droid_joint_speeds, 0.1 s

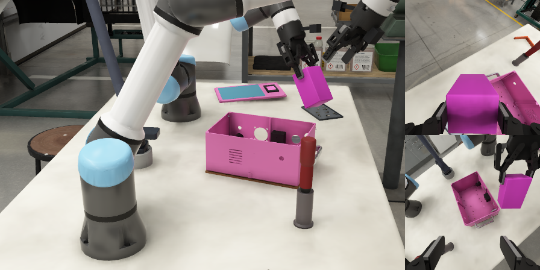R joints 16 30 50 52 74 53, 562 -70 353, -50 15 -85, 60 77 -22, 85. L joints 8 -9 126 146 67 -21, 498 126 260, 39 -45 -80, -61 -78 14, 67. Camera 427 -1422 690, -14 91 -38, 99 15 -2

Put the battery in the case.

[0.02, 0.18, -0.17, -0.22, -0.30, 0.40, 0.00, 0.19, 0.11, 0.09, 0.68, -0.33, 0.00, 0.38]
